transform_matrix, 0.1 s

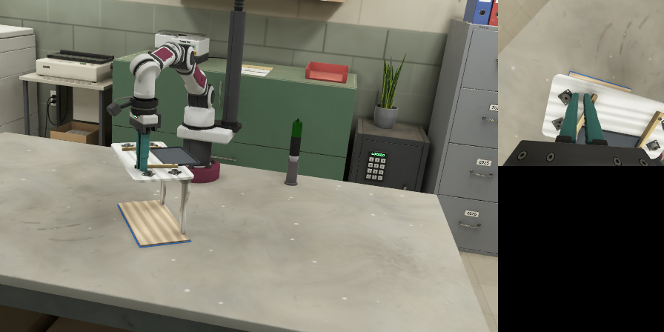R 537 2 207, -1 -1 -100, -69 -72 1, 10. Camera 1778 473 669, -94 -15 -32, -19 98 9
matrix: 0.722 -0.692 -0.007 0.537 -0.692 -0.722 -0.009 0.002 0.001 0.011 -1.000 0.207; gripper: 0.010

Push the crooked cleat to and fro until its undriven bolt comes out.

matrix: 0.723 -0.690 -0.008 0.537 -0.690 -0.723 -0.009 0.002 0.001 0.012 -1.000 0.216
